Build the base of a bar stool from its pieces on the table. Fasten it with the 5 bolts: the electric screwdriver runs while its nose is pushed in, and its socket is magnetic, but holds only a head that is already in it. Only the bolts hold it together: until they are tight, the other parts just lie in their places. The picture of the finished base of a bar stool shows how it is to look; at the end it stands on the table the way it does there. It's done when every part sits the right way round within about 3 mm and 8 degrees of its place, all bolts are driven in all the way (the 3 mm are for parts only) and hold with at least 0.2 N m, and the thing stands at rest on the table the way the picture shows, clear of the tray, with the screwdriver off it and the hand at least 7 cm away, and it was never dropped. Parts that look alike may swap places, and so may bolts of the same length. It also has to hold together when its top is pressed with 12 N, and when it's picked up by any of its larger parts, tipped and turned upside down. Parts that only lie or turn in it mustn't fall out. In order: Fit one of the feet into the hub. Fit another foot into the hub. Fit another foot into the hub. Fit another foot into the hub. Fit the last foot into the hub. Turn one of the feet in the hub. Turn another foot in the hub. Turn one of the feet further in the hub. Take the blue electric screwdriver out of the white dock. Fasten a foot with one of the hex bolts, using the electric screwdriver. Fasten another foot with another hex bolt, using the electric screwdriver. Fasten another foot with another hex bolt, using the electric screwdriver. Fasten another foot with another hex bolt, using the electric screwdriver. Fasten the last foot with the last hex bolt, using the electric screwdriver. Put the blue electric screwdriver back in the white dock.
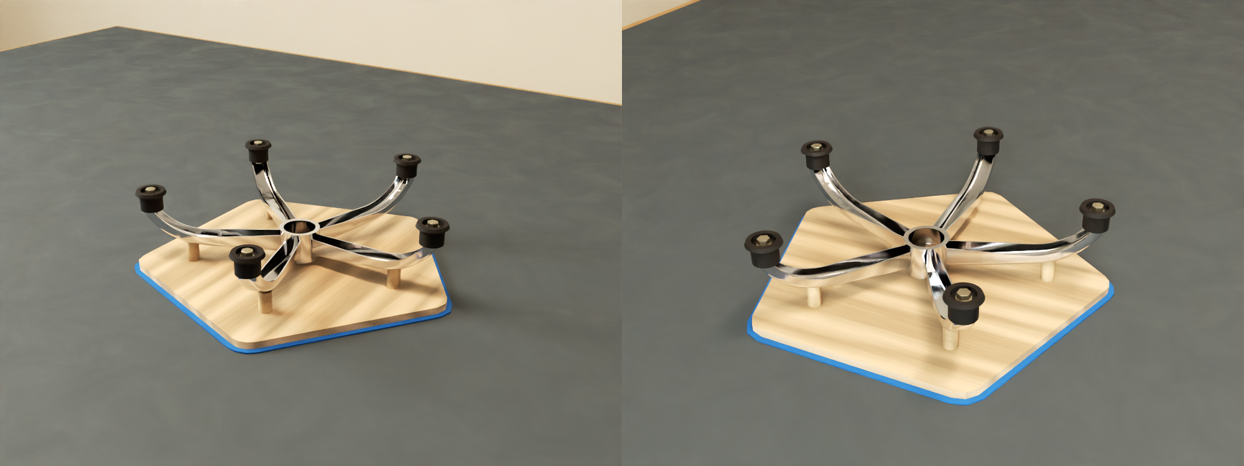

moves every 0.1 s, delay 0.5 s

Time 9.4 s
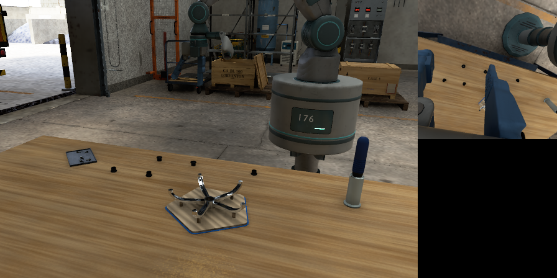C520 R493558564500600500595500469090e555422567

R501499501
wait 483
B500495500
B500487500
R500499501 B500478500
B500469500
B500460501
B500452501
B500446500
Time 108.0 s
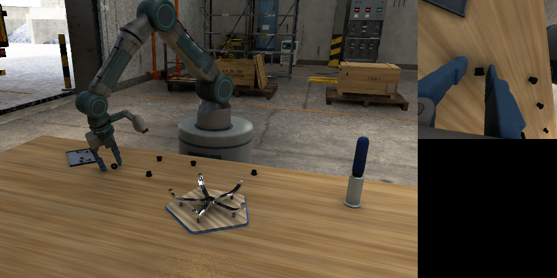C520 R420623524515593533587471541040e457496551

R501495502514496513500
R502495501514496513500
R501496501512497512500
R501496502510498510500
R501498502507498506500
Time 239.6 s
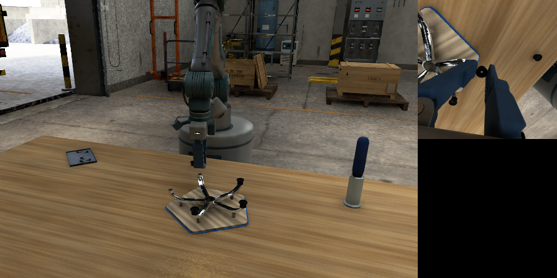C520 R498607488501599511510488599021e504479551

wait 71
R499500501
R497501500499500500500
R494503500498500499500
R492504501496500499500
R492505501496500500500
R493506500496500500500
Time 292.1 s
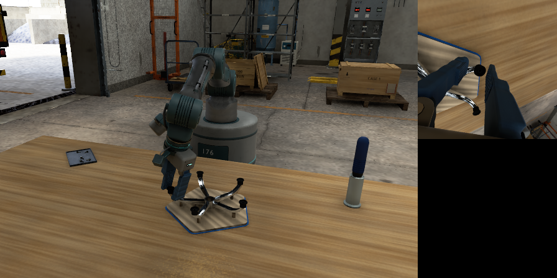C520 R474613459478594524437467570038e503533536

R525499534491500493500
R528499537490500492500
R527498535491500492500
R523499530493500493500
R517500521495500495500
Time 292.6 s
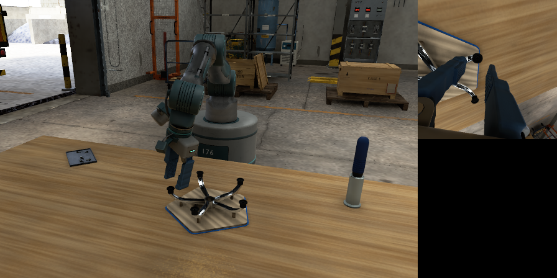C520 R477606464481596520436472571042e504520542

R510499514497500497500
R505498508
hold
R500499501
hold
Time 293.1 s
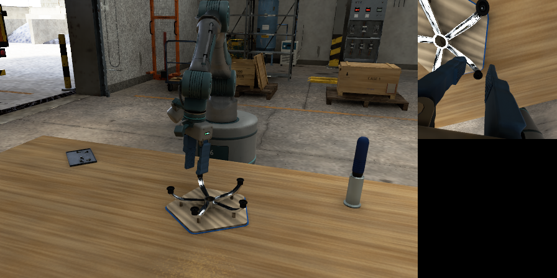C520 R490606481493600504433493574042e507494560

hold
hold
hold
hold
hold
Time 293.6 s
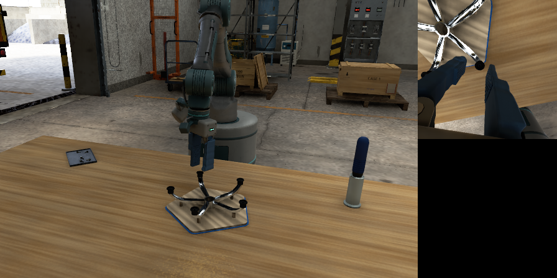C520 R493606484496600501433496574042e508491564

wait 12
R500499501500500500490
R500501501
R500504501
R501508501
R501511500
R502512499
R502510499
R501506501
R500503502
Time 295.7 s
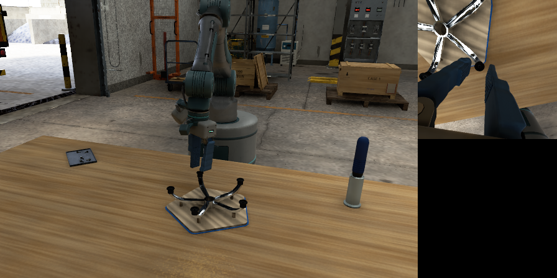C520 R493608484496600501433496574033e508491563

hold
hold
hold
hold
R499499501500500499468
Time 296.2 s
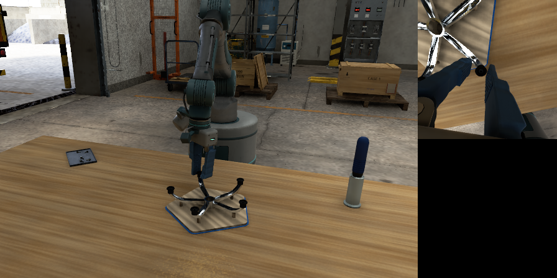C520 R494613484496600501433496574032e508494560

hold
hold
hold
hold
hold
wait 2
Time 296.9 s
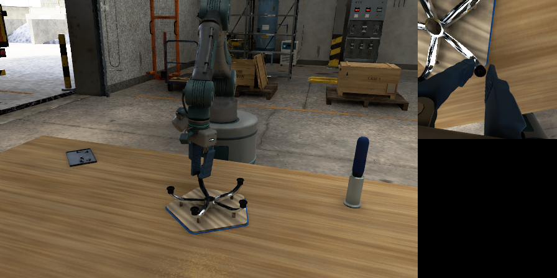C520 R494614484497600501433497574022e508494560

hold
hold
hold
hold
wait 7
R499499502501504501500
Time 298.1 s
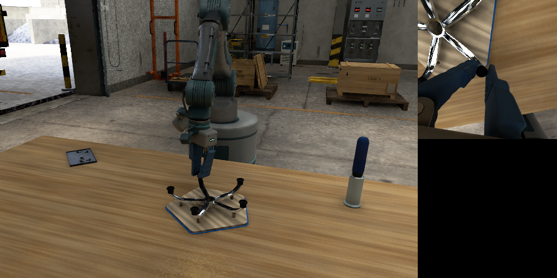C520 R494614484497600501433497574021e508494560

R500501503502510501500
R500502503503514501500
R500502503503515500500
R500502503504515500500
R500502503504515500500
R500503503504515501500
R501503503503516501500
R501502503504516500500
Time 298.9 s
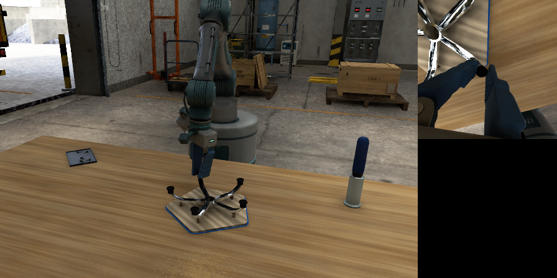C520 R495614484496600504443494582021e508495559

R501502503504515499500
R500502503504515499500
R500502503504516499500
R500502503504516499500
R500502503504516499500
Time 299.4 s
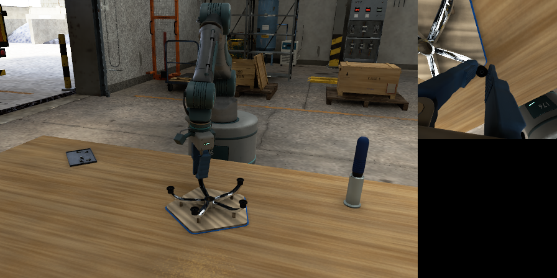C520 R495614484497599511467489594021e508498557

R500502503503512499500
R499502503502506500500
hold
hold
hold
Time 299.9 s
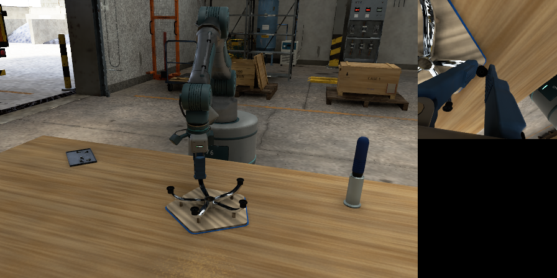C520 R496613484503598517494483598021e506501554

hold
hold
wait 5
R499503503
hold
R500503503
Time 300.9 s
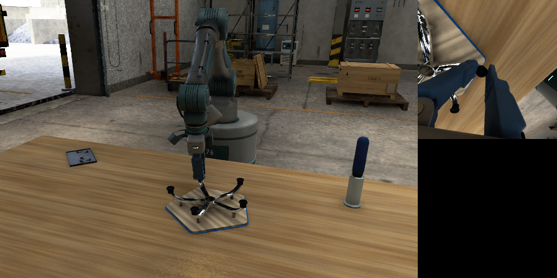C520 R497613484506598519505481598021e505502553

hold
R500504503
hold
hold
hold
R500504502501500501500
hold
hold
R500503503
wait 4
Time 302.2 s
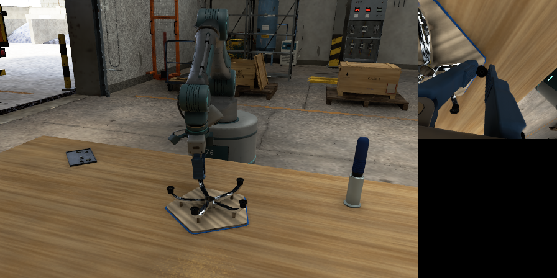C520 R497613484505598519505481598021e506502553

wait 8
R500503502
R500501502
R500500501501500500517
hold
hold
hold
hold
hold
hold
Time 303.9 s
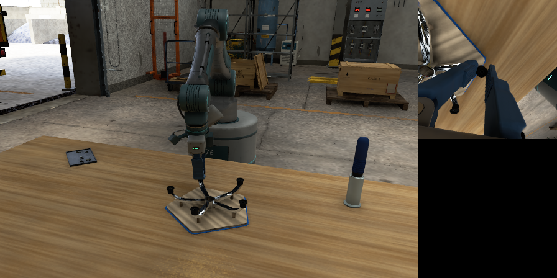C520 R497613484505598520505480598021e506502553

hold
hold
hold
hold
hold
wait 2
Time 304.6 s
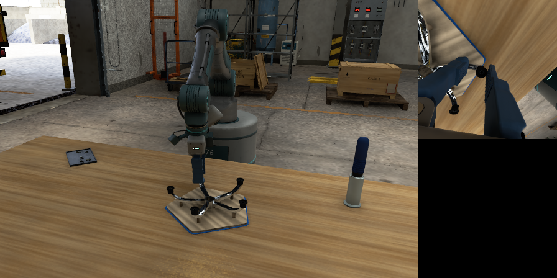C520 R496614485505598520505479598038e506502553

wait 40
R501499501
R501498502
R501498503
R500497503
hold
hold
R500499502
hold
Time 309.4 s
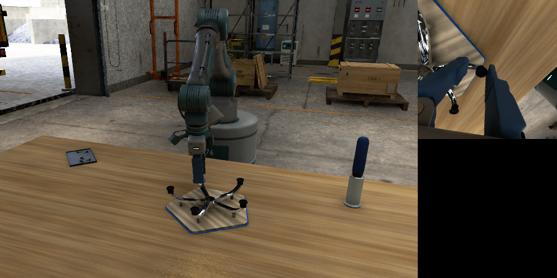C520 R497614485505598520505479598038e506502553

hold
hold
hold
hold
hold
hold
